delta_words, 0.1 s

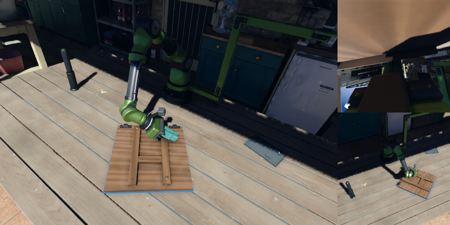R 67 562 546, 82 57 4, -4 0 100, 6. Camera 593, 5 62 78, 100 -8 0

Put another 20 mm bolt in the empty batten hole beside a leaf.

R down 2 tipaway 0 close 6
